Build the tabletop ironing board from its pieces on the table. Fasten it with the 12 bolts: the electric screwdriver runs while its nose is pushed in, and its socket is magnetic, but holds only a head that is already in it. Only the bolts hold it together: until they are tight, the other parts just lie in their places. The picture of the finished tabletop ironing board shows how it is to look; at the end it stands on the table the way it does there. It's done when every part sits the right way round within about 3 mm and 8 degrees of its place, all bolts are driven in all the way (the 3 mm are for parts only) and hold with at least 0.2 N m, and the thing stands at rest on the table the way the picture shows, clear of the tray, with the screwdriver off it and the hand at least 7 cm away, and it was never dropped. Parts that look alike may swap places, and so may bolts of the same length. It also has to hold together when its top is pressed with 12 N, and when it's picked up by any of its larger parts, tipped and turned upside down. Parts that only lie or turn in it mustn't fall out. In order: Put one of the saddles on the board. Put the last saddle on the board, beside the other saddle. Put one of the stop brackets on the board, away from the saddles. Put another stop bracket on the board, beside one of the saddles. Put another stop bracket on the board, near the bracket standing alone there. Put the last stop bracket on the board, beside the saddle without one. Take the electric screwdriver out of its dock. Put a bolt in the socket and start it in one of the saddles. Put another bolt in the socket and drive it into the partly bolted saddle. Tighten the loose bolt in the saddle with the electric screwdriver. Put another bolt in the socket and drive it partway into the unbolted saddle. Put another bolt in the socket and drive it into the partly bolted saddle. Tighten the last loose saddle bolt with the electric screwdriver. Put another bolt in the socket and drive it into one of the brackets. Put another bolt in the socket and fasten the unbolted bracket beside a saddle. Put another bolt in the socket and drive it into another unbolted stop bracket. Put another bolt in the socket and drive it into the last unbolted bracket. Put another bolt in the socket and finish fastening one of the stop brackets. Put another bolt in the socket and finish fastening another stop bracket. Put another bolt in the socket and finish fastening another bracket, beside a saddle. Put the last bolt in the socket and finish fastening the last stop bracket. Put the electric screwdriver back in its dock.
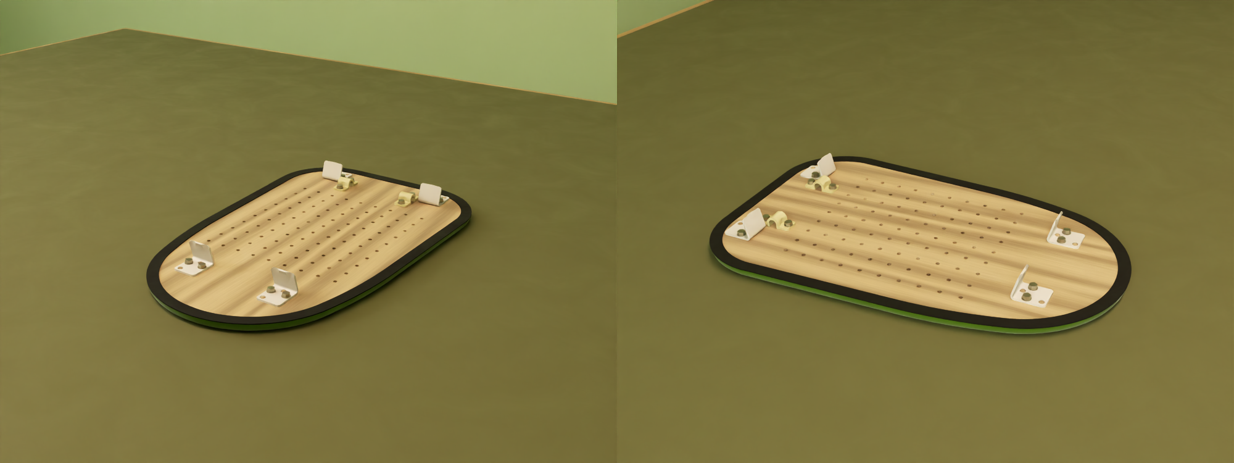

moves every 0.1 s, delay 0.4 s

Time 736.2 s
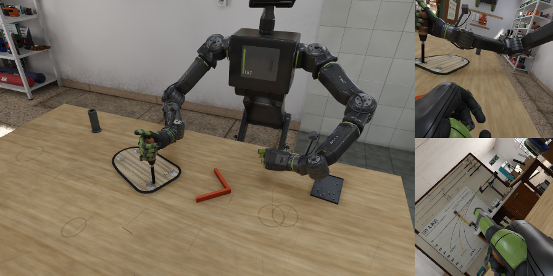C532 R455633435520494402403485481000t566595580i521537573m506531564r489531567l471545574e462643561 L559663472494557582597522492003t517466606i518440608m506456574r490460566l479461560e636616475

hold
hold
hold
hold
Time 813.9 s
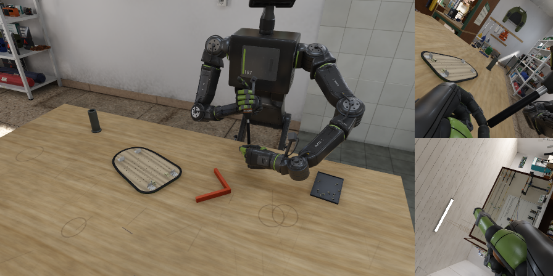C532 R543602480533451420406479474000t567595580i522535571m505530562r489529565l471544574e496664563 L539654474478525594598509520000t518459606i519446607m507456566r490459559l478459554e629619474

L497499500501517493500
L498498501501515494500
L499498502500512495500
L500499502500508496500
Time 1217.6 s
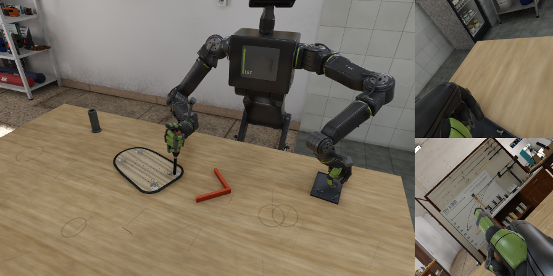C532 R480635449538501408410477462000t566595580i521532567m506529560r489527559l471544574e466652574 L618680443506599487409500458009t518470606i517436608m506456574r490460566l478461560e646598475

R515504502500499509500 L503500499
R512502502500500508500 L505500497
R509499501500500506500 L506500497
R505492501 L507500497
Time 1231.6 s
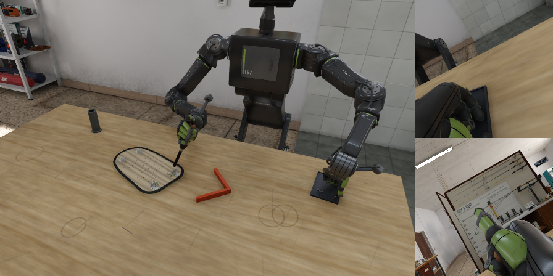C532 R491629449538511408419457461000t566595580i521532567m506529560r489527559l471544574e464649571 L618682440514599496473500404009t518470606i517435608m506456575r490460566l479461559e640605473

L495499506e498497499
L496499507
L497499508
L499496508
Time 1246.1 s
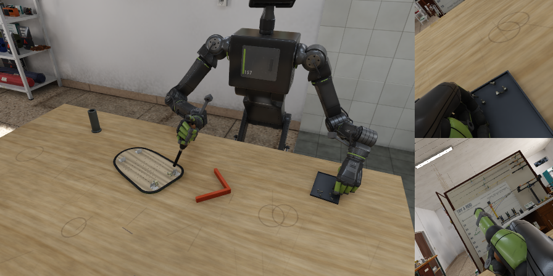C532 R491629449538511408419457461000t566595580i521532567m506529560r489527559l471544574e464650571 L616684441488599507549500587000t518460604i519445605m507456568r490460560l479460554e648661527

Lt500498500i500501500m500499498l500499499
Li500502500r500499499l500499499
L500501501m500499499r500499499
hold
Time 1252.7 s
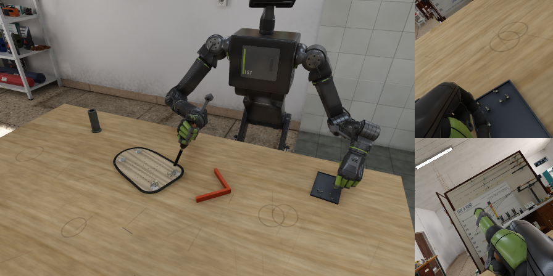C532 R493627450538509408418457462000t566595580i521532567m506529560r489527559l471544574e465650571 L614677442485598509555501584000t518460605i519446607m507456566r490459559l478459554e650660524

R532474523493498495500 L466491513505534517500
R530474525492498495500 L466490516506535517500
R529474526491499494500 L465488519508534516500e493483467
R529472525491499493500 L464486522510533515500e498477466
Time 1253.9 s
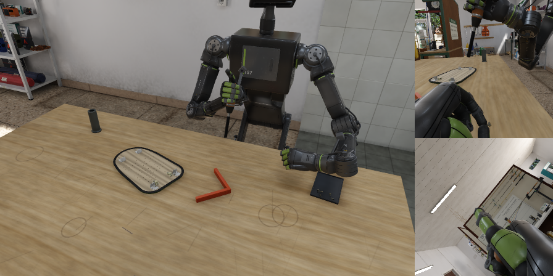C532 R533594479538466414409469472000t566595580i521532567m506529560r489527559l471544574e494665568 L571663469479568570590541486000t518460605i519446607m507456566r490458559l478459554e638646494

R507491509497499496500 L468488523521509499500
R502496504 L473492510529505495500e472498493
R500498502 L481500490529496491500
L491507468522486488500
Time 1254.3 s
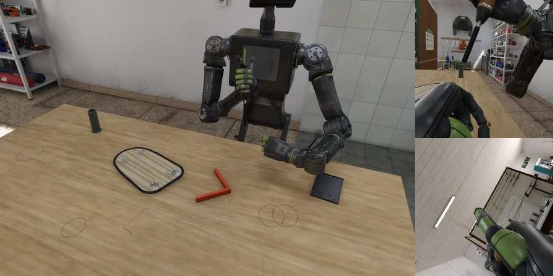C532 R542585488534454418406478473000t566595580i521532567m506529560r489527559l471544574e507666565 L556656484491554584585548478000t518460605i519447607m507456566r490458559l478459554e628647492

L492507467514477486500
L485501480507471485500
L482496492502473487500
L485495498500479491500
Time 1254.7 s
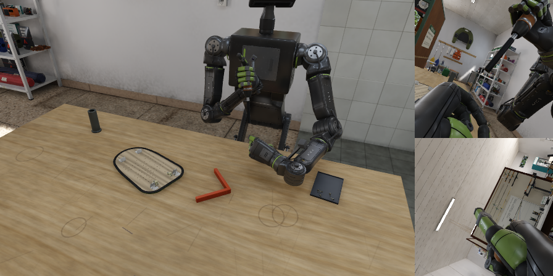C532 R542584488534452419406479473000t566595580i521532567m506529560r489527559l471544574e508666565 L548655480491519598591541500000t518460605i519447607m507456566r490458559l478459554e618646490

L490496500500487494500
hold
hold
hold
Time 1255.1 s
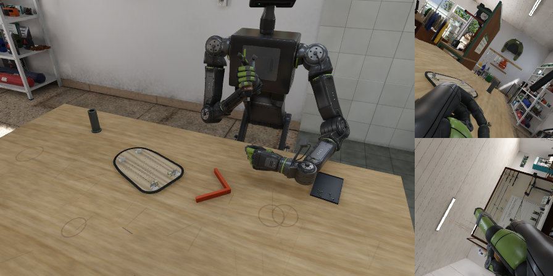C532 R543584489534452419406479473000t566595580i521532567m506529560r489527559l471544574e508666565 L540655474460518590590523536000t518460605i519447607m507456566r490458559l478459554e630649494

hold
hold
hold
hold
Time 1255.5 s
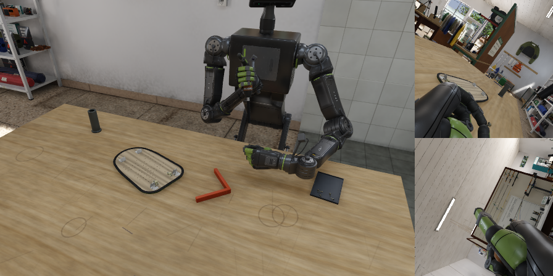C532 R543584488534452419406479473000t566595580i521532567m506529560r489527559l471544574e508666565 L539654474456519588589521540000t518460605i519447607m507456566r490458559l478459554e632649495

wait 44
R500502500 L499499501500502499500
R500510496 L498499501500507497500
R500518491 L497499501501514493500
R501525489 L496499501502522489500
R502527489 L496498501502526488500
R501520491 L497498501501522490500
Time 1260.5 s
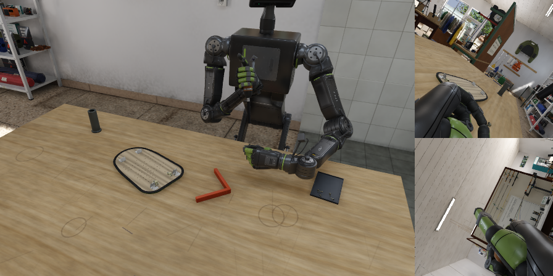C532 R543586488534452419406479473000t566595580i521532567m506529560r489527559l471544574e507667565 L539654474460519590591519536000t518460605i519447607m507456566r490458559l478459554e631648493

R500511495 L499498501501515493500
R500505498 L500498501500508496500
R500503499
hold
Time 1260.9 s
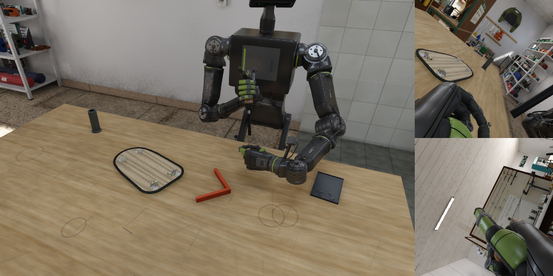C532 R543596482534452419406479473000t566595580i521532567m506529560r489527559l471544574e505667569 L539654474494520598600504505000t518460605i519447607m507456566r490459559l478459554e614638483

hold
hold
hold
hold
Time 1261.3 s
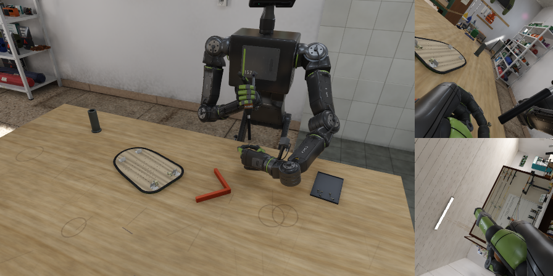C532 R543598481534452419406479473000t566595580i521532567m506529560r489527559l471544574e504667569 L539654474502520598600500498000t518460605i519447607m507456566r490458559l478459554e610636481

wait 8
Li500501500
hold
hold
Lt500498499
hold
hold
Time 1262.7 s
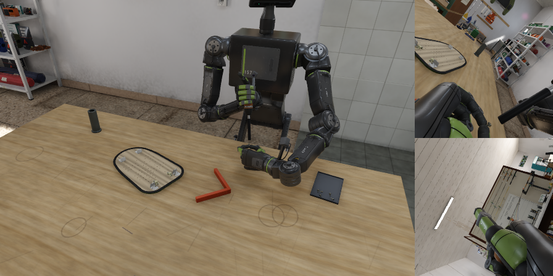C532 R543598481534452419406479473000t566595580i521532567m506529560r489527559l471544574e504667569 L539654474502520598600500498000t518460605i519447607m507456566r490459559l478459554e610636481

hold
Li500502499
hold
hold
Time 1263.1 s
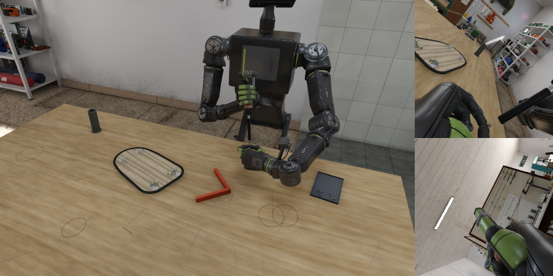C532 R543598481534452419406479473000t566595580i521532567m506529560r489527559l471544574e504667569 L539654474502520598600500498000t518459605i519447607m507456566r490459559l478459554e610636481

hold
hold
hold
hold
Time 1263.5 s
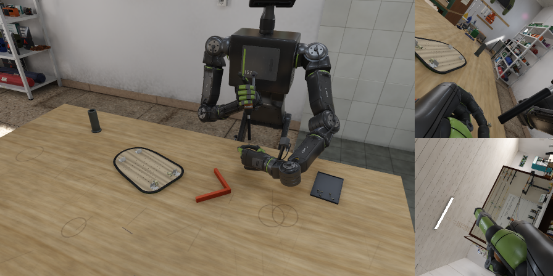C532 R543598481534452419406479473000t566595580i521532567m506529560r489527559l471544574e504667569 L539654474502520598600500498000t518459605i519447607m507456566r490459559l478459554e610636481

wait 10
Lt500498500
hold
hold
Lt500498499
hold
hold
hold
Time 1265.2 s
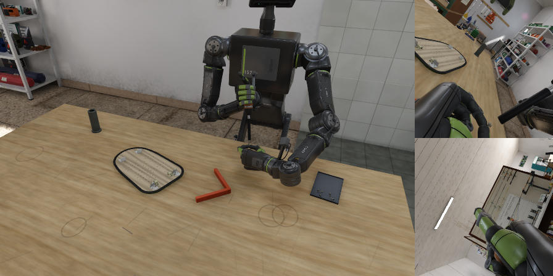C532 R543598481534452419406479473000t566595580i521532567m506529560r489527559l471544574e504667569 L539654474502520598600500498000t518459606i519447607m507456566r490459559l478459554e610636481

hold
hold
hold
hold
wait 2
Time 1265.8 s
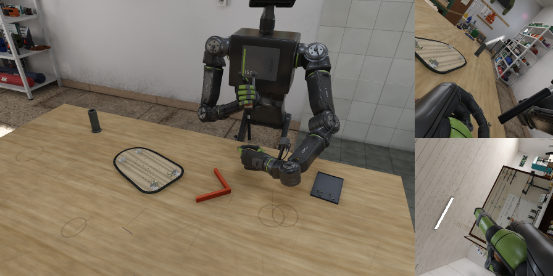C532 R543598481534452419406479473000t566595580i521532567m506529560r489527559l471544574e504667569 L539654474502520598600500498000t518459606i519447607m507456566r490459559l478459554e610636481

hold
hold
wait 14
R499498502 L500499502501497501500
R498496503 L501499502503493502500
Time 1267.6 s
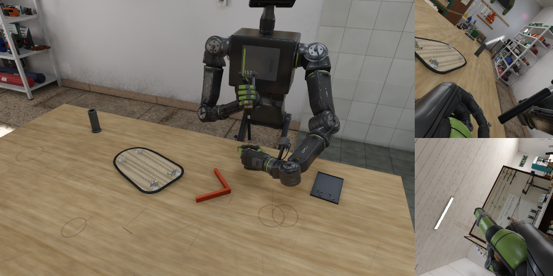C532 R543598481534452419406479473000t566595580i521532567m506529560r489527559l471544574e504667569 L539654474502520598600500498000t518459606i519447607m507456566r490459559l478459554e610636481

L502500502504491502500
R499499501 L501500502505491501500
R499501500 L500499501504493501500
L500499501
L500499501500499500500
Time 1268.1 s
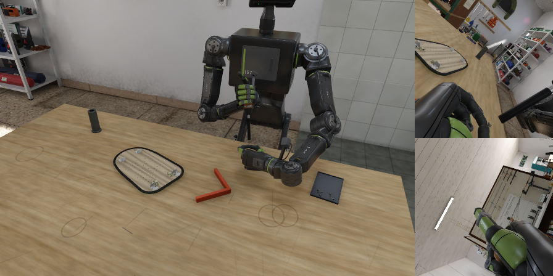C532 R543598482534452419406479473000t566595580i521532567m506529560r489527559l471544574e504667569 L539654474495517598600502505000t518459606i519447607m507456566r490459559l478459554e615639483

hold
hold
hold
hold
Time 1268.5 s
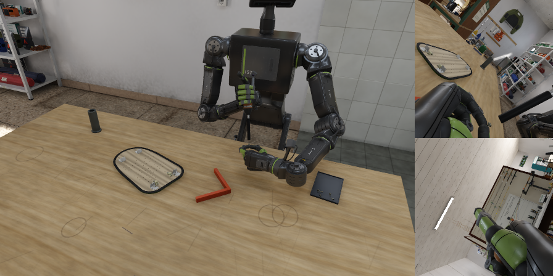C532 R542598481534452419406479473000t566595580i521532567m506529560r489527559l471544574e504667569 L539654474487513598599503513000t518459606i519447607m507456566r490459559l478459554e618641485

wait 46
R500498501
R501498500
R501500499
R500502499
R499503499
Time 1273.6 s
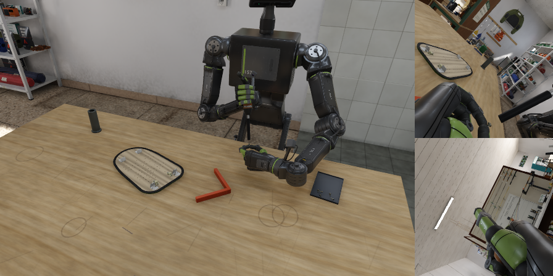C532 R543598481534452419406479473000t566595580i521532567m506529560r489527559l471544574e504667569 L539654474487513598599502513000t518459606i519447607m507456566r490459559l478459554e618641485

R499504499e496499498
R500503499
hold
R500499501
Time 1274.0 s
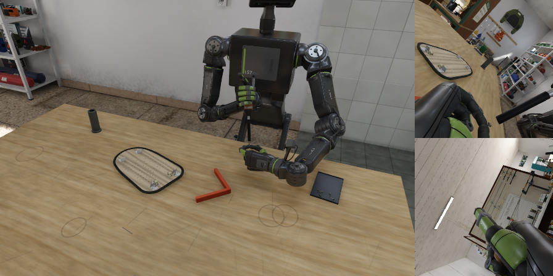C532 R543599480534452419406479473000t566595580i521532567m506529560r489527559l471544574e504667569 L539654474487513598599502513000t518459606i519447607m507456566r490459559l478459554e618641485

hold
hold
hold
hold
hold
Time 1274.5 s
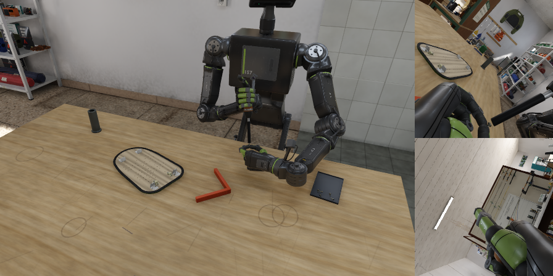C532 R543601480534452419406479473000t566595580i521532567m506529560r489527559l471544574e503667568 L539654474487513598599502513000t518459606i519447607m507456566r490459559l478459554e618641485

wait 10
Lt501499500
hold
hold
hold
Lt500498499
hold
hold
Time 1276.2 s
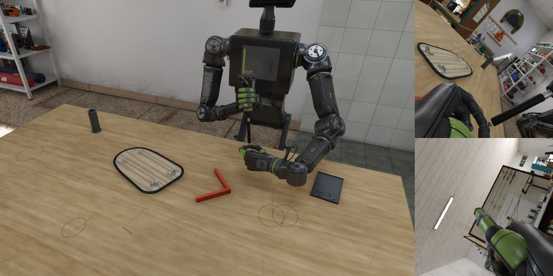C532 R543601480534452419406479473000t566595580i521532567m506529560r489527559l471544574e503667568 L539654474487513598599502513000t519459606i519447607m507456566r490459559l478459554e618641485

hold
hold
hold
hold
hold
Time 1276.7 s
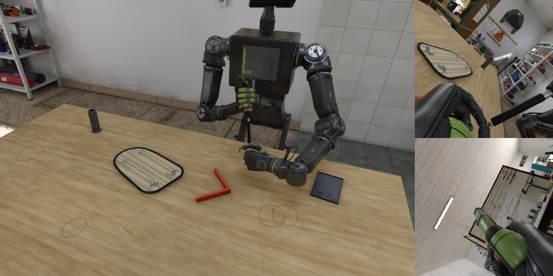C532 R543601480534452419406479473000t566595580i521532567m506529560r489527559l471544574e503667568 L539654474487513598599502513000t519459606i519447607m507456566r490458559l478459554e618641485

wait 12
Lt499498499
hold
hold
Lt500498499
hold
hold
hold
hold
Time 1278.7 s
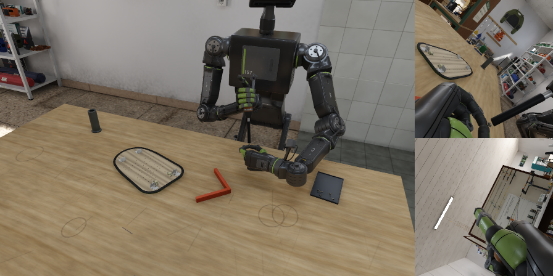C532 R543601480534452419406479473000t566595580i521532567m506529560r489527559l471544574e503667568 L539654474487513598599502513000t518459606i519447607m507456566r490459559l478459554e618641485

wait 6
R500500501
R500503501
hold
R499500502
hold
hold
hold
hold
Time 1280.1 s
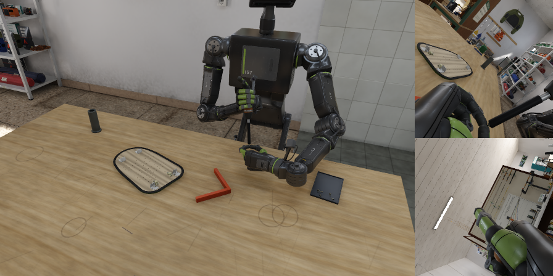C532 R543602480534452419406479473000t566595580i521532567m506529560r489527559l471544574e502667569 L539654474487513598599502513000t518459606i519447607m507456566r490459559l478459554e618641485

hold
hold
hold
hold
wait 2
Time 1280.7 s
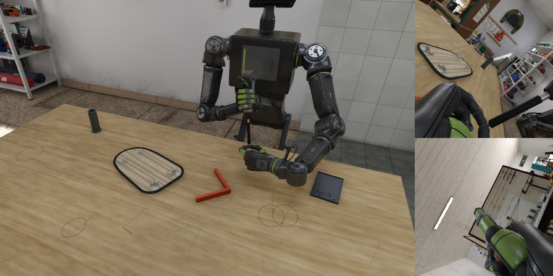C532 R543602480534452419406479473000t566595580i521532567m506529560r489527559l471544574e502667569 L539654474487513598599502513000t518459606i519447607m507456566r490459559l478459554e618641485

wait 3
L499499501500497501500
L500499501499491503500
L501498501499488504500
L501498502499490504500
L500499502500496502500
L499499501501506498500
L497499501501514495500
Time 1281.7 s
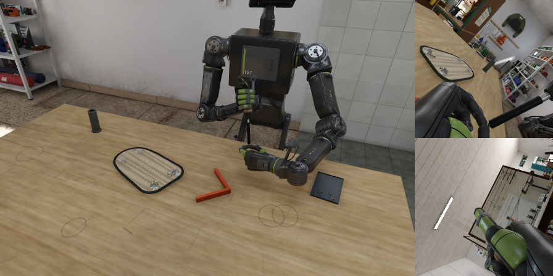C532 R543602480534452419406479473000t566595580i521532567m506529560r489527559l471544574e502667569 L539654474479513597598505521000t518459606i519447607m507456567r490459559l478459554e624643488

L497499501501517493500
L498499501501517493500t501498498
L499498501500513495500
L499499501500509497500
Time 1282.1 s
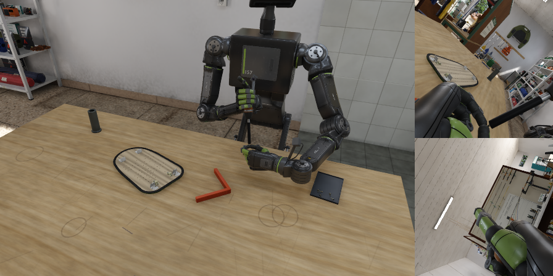C532 R543602480534452419406479473000t566595580i521532567m506529560r489527559l471544574e502667569 L539654474479513597598506520000t518459606i519447607m507456567r490459559l478459554e621642486

L500501501
L501503501500500500500
L502504499499494502500
L501504498499490504500
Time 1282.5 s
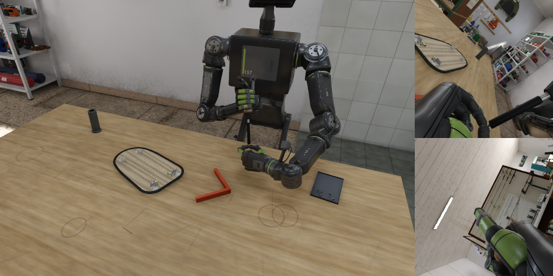C532 R543602480534452419406479473000t566595580i521532567m506529560r489527559l471544574e502667569 L539654474501512599600497499000t518459606i519447607m507456567r490459559l478459554e609636482

L502504499499489504500t499498500
L501503500499491503500
L500501500500495502500
L499497502500503499500
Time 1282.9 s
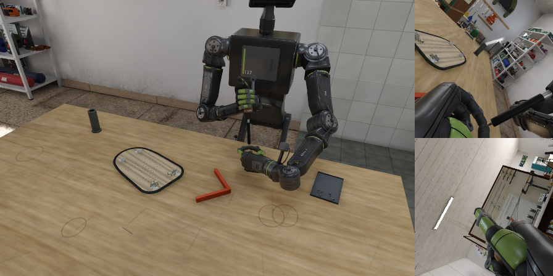C532 R543602480534452419406479473000t566595580i521532567m506529560r489527559l471544574e502667569 L540656474498513599600498502000t519459605i519447607m507456567r490459559l478459554e612638483

L499497502
Li500502500
hold
hold
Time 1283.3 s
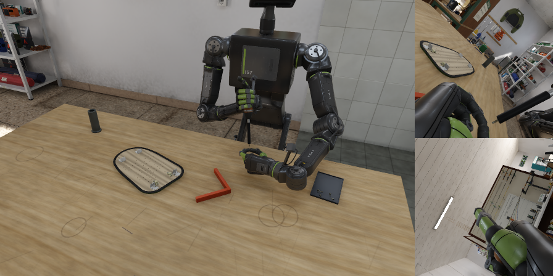C532 R543602480534452419406479473000t566595580i521532567m506529560r489527559l471544574e502667569 L540657473488513598599502512000t518458606i519447607m507456567r490459559l478459554e615640484

Lt500498499
hold
hold
hold
hold
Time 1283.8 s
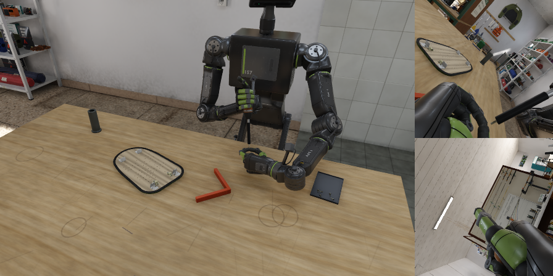C532 R543602480534452419406479473000t566595580i521532567m506529560r489527559l471544574e502667569 L540657473491513599600501509000t518458606i519448607m507456567r490459559l478459554e614639484

hold
hold
hold
hold
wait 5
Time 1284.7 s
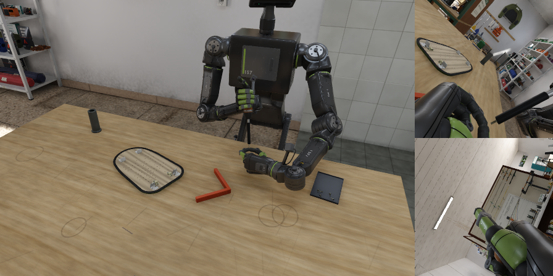C532 R543602480534452419406479473000t566595580i521532567m506529560r489527559l471544574e502667569 L540657473491513599600501509000t518458606i519448607m507456567r490458559l478459554e614639484

hold
hold
hold
hold
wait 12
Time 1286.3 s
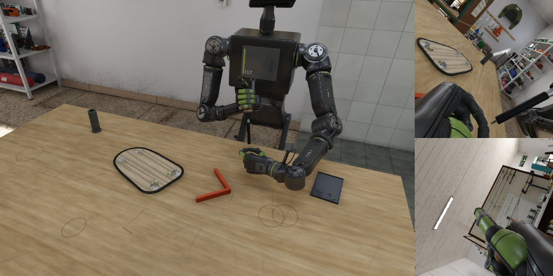C532 R543602480534452419406479473000t566595580i521532567m506529560r489527559l471544574e502667569 L540657473491513599600501509000t518458606i519448607m507456567r490459559l478459554e614639484

hold
hold
hold
hold
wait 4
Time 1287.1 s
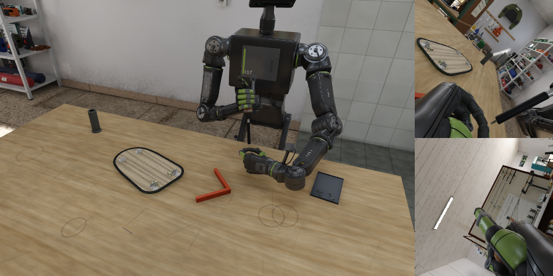C532 R543602480534452419406479473000t566595580i521532567m506529560r489527559l471544574e502667569 L540657473491513599600501509000t518458606i519448607m507456567r490459559l478459554e614639484

hold
hold
hold
hold
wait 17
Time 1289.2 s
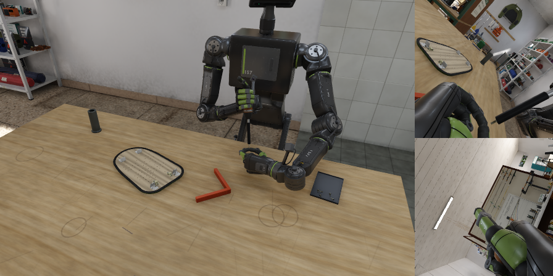C532 R543602480534452419406479473000t566595580i521532567m506529560r489527559l471544574e502667569 L540657473491513599600501509000t518458606i519448607m507456567r490459559l478459554e614639484

hold
hold
hold
hold
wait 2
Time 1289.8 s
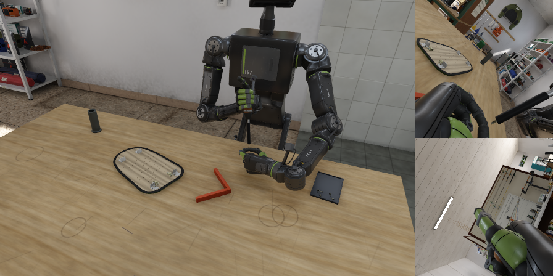C532 R543602480534452419406479473000t566595580i521532567m506529560r489527559l471544574e502667569 L540657473491513599600501509000t518458606i519448607m507456567r490459559l478459554e614639484

hold
hold
hold
hold
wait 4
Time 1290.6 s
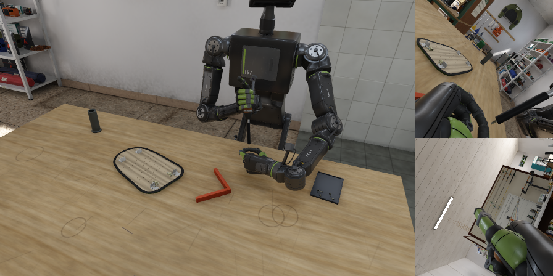C532 R543602480534452419406479473000t566595580i521532567m506529560r489527559l471544574e502667569 L540657473491513599600501509000t518458606i519448607m507456567r490459559l478459554e614639484

hold
hold
hold
hold
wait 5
